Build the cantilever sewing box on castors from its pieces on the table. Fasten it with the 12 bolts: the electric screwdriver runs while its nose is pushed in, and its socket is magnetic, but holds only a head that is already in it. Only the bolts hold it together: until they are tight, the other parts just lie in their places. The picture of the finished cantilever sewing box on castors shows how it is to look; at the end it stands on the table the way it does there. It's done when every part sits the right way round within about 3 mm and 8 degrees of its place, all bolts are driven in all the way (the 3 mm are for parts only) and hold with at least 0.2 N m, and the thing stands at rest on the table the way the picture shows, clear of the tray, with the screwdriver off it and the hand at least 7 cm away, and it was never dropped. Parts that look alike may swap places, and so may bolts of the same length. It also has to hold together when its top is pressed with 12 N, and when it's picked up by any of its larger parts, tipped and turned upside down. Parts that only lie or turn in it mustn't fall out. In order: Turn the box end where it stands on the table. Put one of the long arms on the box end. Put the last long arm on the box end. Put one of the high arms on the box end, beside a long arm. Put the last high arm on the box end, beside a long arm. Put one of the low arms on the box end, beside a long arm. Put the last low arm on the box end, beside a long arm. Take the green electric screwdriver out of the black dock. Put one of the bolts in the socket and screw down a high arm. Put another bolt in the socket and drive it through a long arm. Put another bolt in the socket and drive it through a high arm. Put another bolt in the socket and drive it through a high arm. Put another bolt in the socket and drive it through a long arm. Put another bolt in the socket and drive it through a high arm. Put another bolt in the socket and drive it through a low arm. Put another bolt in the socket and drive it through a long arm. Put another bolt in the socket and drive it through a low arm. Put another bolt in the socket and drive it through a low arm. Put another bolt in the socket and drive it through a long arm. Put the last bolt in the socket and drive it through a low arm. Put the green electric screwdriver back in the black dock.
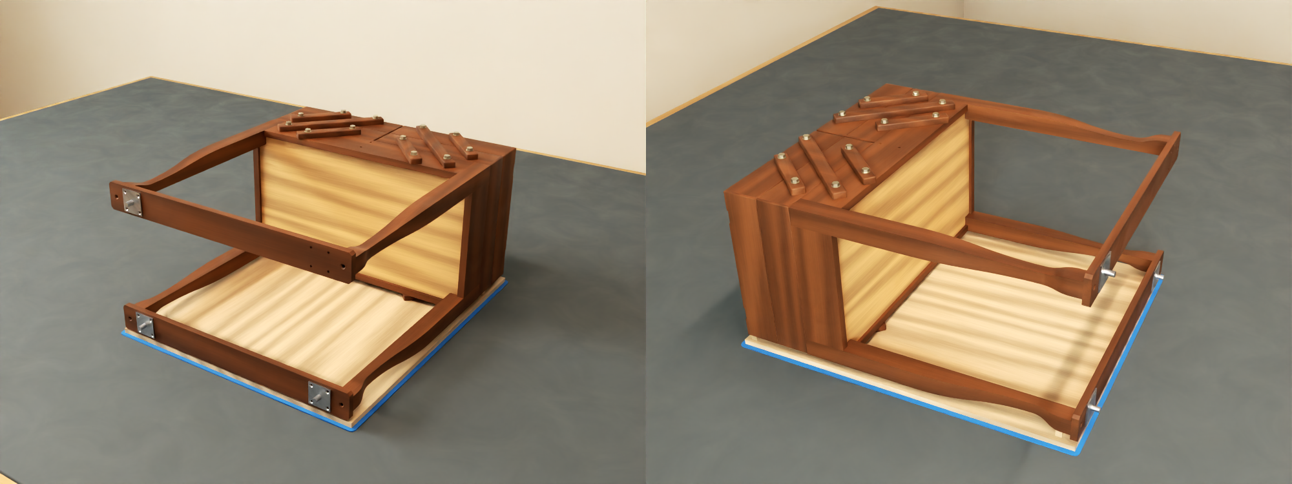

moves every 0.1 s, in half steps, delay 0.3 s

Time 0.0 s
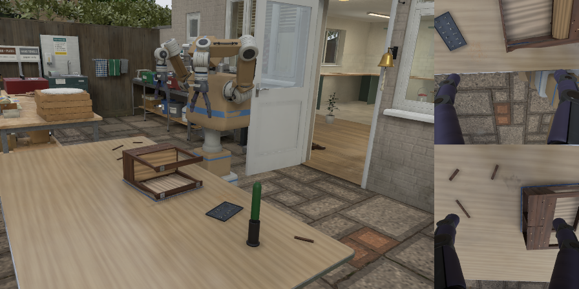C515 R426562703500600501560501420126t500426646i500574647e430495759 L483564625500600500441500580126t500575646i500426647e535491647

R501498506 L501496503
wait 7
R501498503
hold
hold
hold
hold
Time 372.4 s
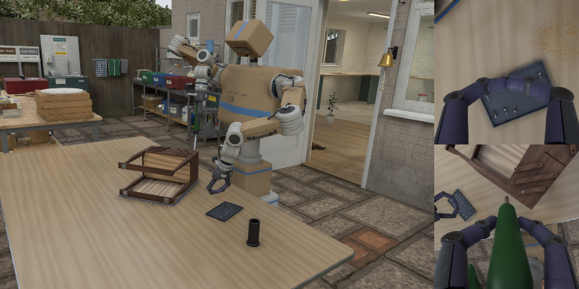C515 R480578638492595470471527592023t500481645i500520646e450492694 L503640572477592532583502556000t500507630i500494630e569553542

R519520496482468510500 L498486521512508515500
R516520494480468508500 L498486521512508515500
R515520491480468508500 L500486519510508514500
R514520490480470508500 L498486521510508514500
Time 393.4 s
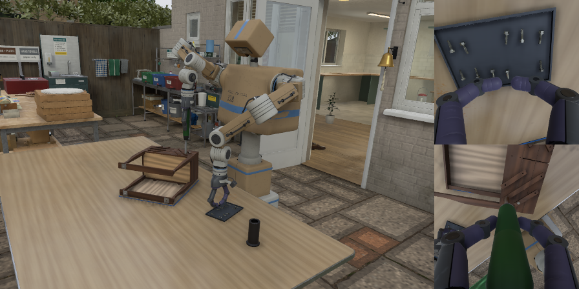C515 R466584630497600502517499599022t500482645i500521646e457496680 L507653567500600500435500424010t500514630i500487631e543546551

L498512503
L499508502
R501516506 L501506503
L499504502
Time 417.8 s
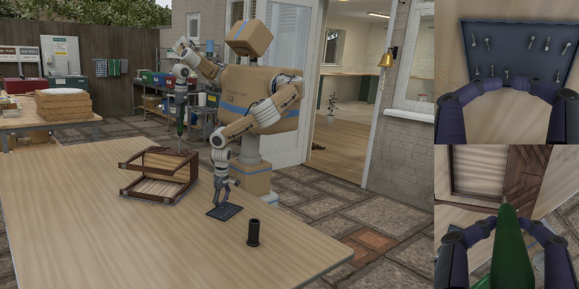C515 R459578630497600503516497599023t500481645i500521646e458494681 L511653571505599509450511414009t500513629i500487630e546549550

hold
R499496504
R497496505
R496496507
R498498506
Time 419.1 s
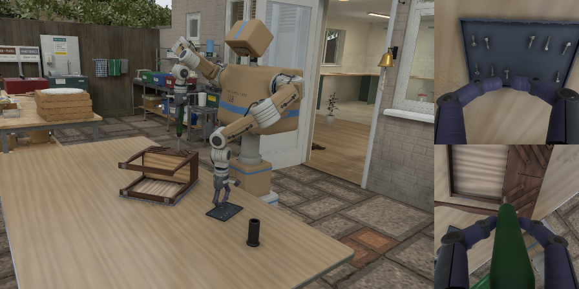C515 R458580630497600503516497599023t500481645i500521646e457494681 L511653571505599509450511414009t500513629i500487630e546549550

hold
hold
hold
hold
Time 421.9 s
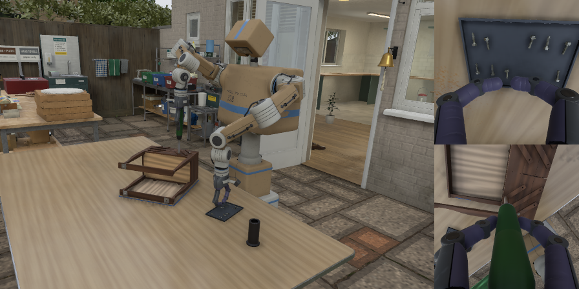C515 R458583630497600503516498599022t500482645i500521646e456497681 L511653571505599509450510414009t500513629i500487630e546549550

R501516506 L499502504
L498508506500498500500
R501518506 L498512506
L498512503500498500500
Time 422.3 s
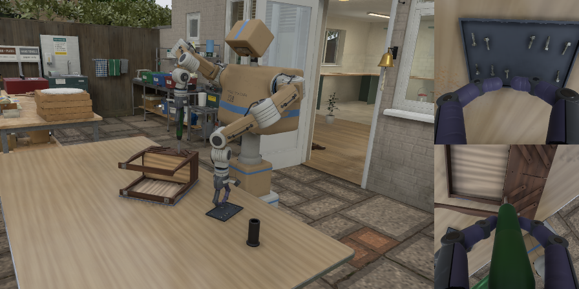C515 R458584630497600503516498599022t500482645i500521646e456497681 L511653571505599509450511414009t500513629i500487630e546549551

L498510503500498500500
L499510504
L501508503
L501506503
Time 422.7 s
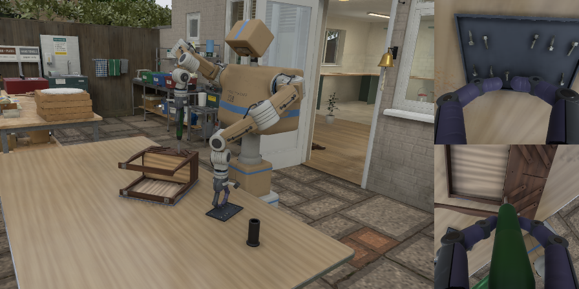C515 R458584630497600503516498599022t500482645i500521646e456497681 L510656571505599509451511413009t500513629i500487630e545551552

hold
L501502503t500501501
hold
hold
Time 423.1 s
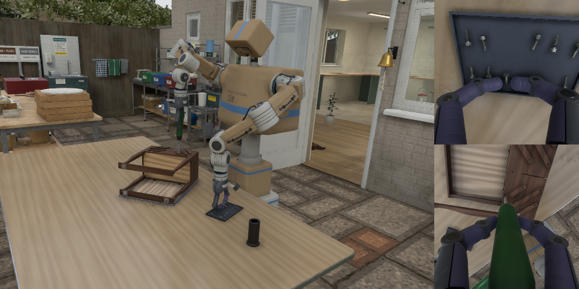C515 R458584630497600503516498599022t500482645i500521646e456497681 L510658571505599509451511413009t500513629i500487630e545552552

Lt500502502
R501518506 Lt500502503
hold
Lt500503503
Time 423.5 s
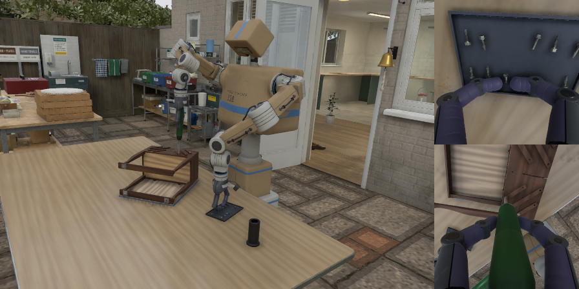C515 R458584630497600503516498599022t500482645i500521646e456497681 L510658571505599509451511413009t500513628i500487630e545552552

Lt500502502
L502502504t500499500i500504498
L502504504t500498500i500505498
Lt500498500i500505498
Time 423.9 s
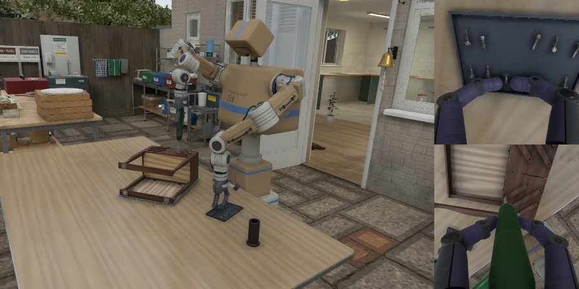C515 R458584630497600503516498599022t500482645i500521646e456497681 L510658571505599509451510413009t500513629i500487630e545552552

L503504502t500498500i500504498
Li500503499
Lt500499501
R501516506 L502500504i500502500
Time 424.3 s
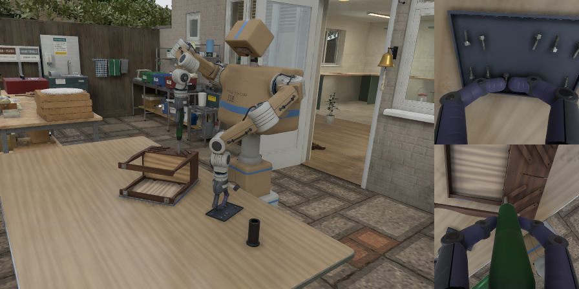C515 R458584630497600503516498599022t500482645i500521646e456497681 L510658571505599509451510413001t500510627i500492628e545553552

L502498504t500499502
R501518506 L502496504t500499501
L501494503t500498501i500503499
L501492503
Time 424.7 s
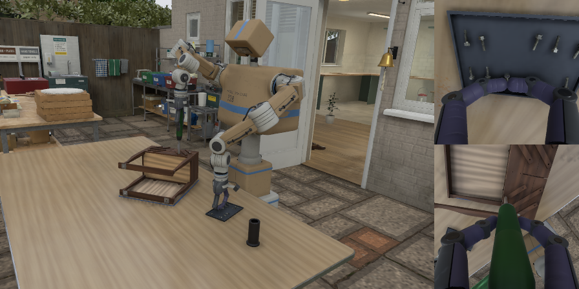C515 R458584630497600503516498599022t500482645i500521646e456497680 L510659572505599509451511413000t500509627i500493628e545553552

L499488502
L499486502t500498499i500504498
L499488502
L502492501
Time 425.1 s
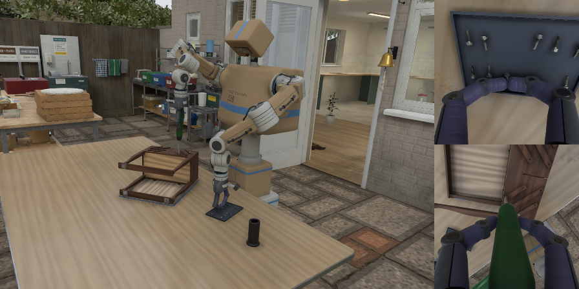C515 R458584630497600503516498599022t500482645i500521646e456497680 L510657572505599509451511413000t500508629i500493629e545552552

Ri500459478
hold
hold
R501518506
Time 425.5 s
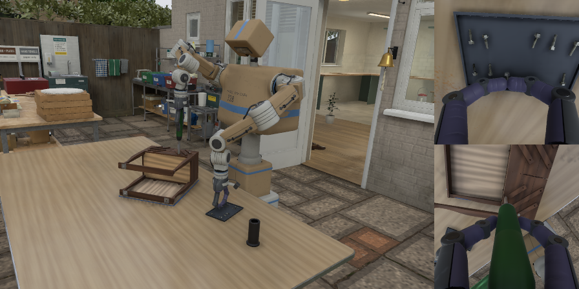C515 R458584630497600503516498599022t500482645i500521646e456497680 L510656571505599509451511413000t500508629i500494629e546551551

Lt500497499i500505498
L501494503t500493496i500510494
L501488503t500490494i500515491
L499484502i500515490
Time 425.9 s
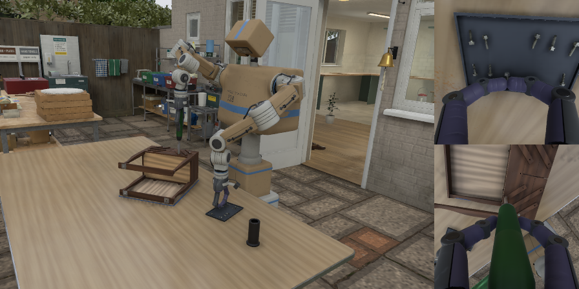C515 R458584630497600503516498599022t500482645i500521646e456497680 L510656571505599509451511413000t500508629i500494629e546551552

L501484503i500516489
L501486503t500490494
L501488503
hold
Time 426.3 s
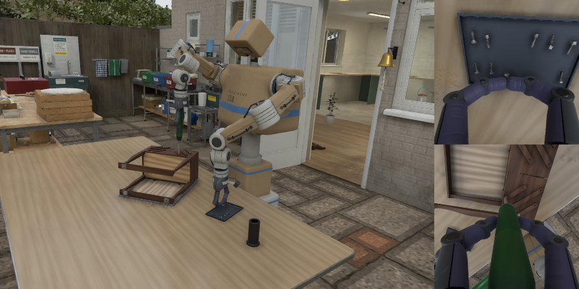C515 R458584630497600503516498599022t500482645i500521646e456497680 L510654572505599509451511413000t500507629i500494630e546550551

hold
hold
hold
hold
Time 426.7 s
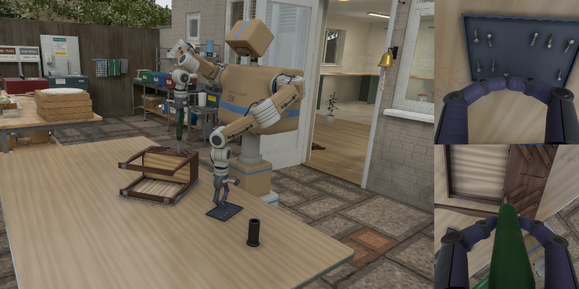C515 R458584630497600503516498599022t500482645i500521646e456497680 L510653572505599509451511413000t500507629i500494630e546549550

hold
Lt500491494
hold
hold
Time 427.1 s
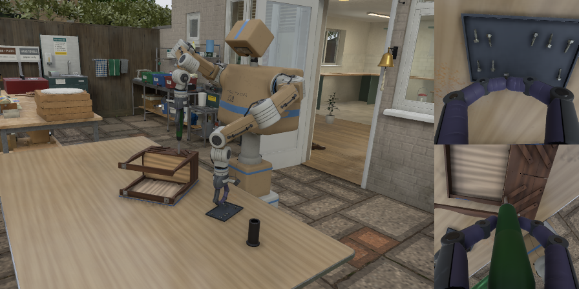C515 R458584630497600503516498599022t500482645i500521646e456497680 L510653572505599509451511413000t500507629i500494630e546549551

hold
hold
hold
hold
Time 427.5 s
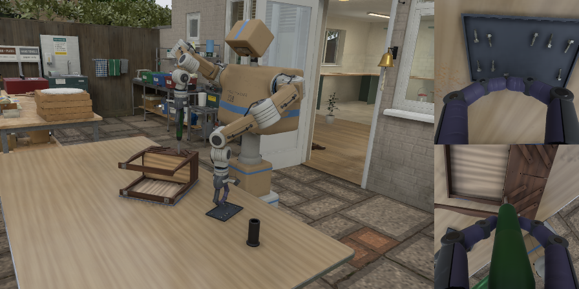C515 R458584630497600503516498599022t500482645i500521646e456497680 L510653572505599509451511413000t500507629i500494630e546549551

R500516507 L501490503
R502512508 L499480502500498500500
R502510508500498500500 L499476502502490501500i500516488
R502506508 L499478502503478502500
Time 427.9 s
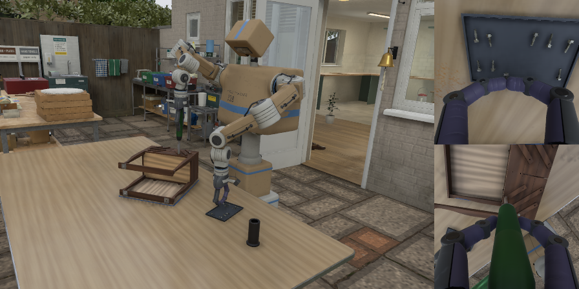C515 R458584630497600503516498599022t500482645i500521646e456497680 L510653572505599509451511413000t500507629i500494630e546549551

R502504508499498502500 L501482503506466502500
R502500508499498502500 L499484504509460501500
R502498508500496500500 L500484507511456502500e523498487
R503494507500496500500 L496486509511454502500
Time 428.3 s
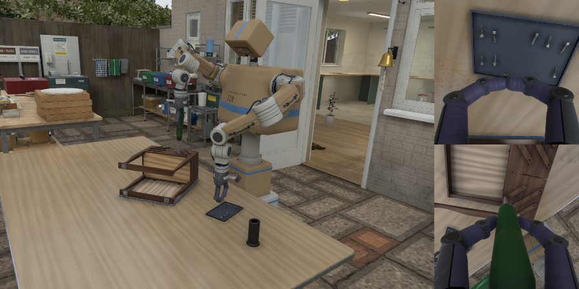C515 R458584630496600502515498599022t500482645i500521646e455497681 L510648571502599512464512408000t500507629i500494630e549547548

R503488507497496501500 L496486509512454500500
R503478509496492502500 L496486509513456499500
R507468512493488503500i500459477 L496484509513456499500
R513460513490486505500 L497486512514456500500
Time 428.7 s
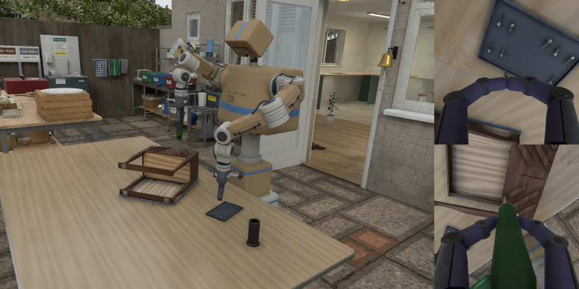C515 R458583631496600501513499599023t500481645i500521646e455496683 L509646573496598520495519402000t500507629i500494630e555547545

R521470509487482506500 L497486512516456498500
R528484504487478506500 L495488511516456498500
R533496500487474506500 L496488509515456495500
R540500500483470508500 L495488508517456497500
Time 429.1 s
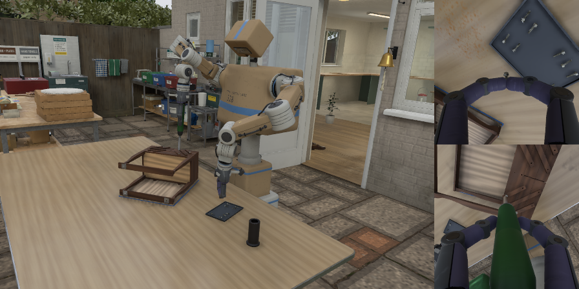C515 R461577632493600493502507600023t500481645i500521646e454492688 L508643575490596527526529408000t500507629i500494630e560549543

R541502503480468508500 L495486511518458495500
R539502502480468508500 L495486511518458495500
R536506500481468507500 L495486511519458493500
R537506498481468507500 L493488510519458493500
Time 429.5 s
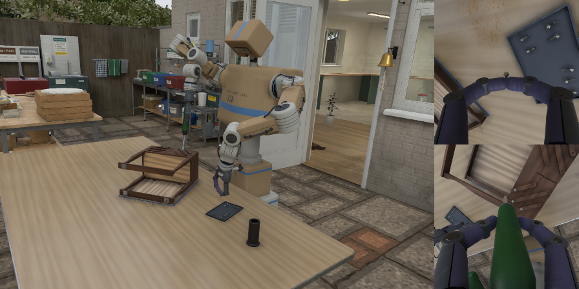C515 R468577631490598480481518597023t500481645i500521646e453490692 L506641576483593534553537424000t500507629i500494630e565551542

R534510499481468507500 L493488510520460492500t500492495
R532514499482468510500 L495486511522460493500e513504499
R527518499480468508500 L497486512523460491500
R527520499480470508500 L495488511523462491500i500517487
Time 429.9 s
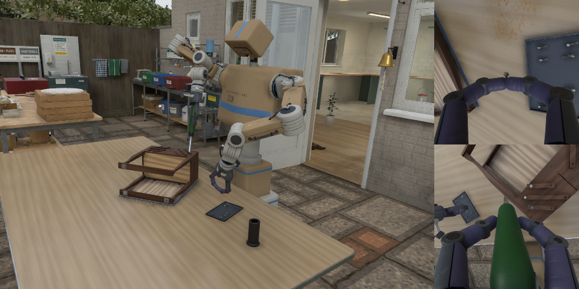C515 R476579630491593465459529587023t500481645i500521646e451492693 L505639578477589540575542449000t500507629i500494630e570553542

R524524499480468508500 L495488511524462489500
R524524499480468508500 L496488509522462488500
R524522496481470507500 L495486511522464488500
R526524493481470507500 L494486513525464488500
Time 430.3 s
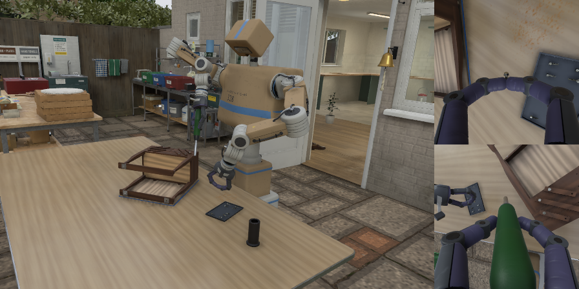C515 R481584629495587450438536570023t500481645i500521646e448497692 L503636580471583547588542480000t500507629i500494630e573554542

R527528489480468508500 L495488511526464486500
R527530484480468508500 L496488509526466486500
R528532483480468508500 L495486511526466486500
R528528483480468508500 L497486512525470488500
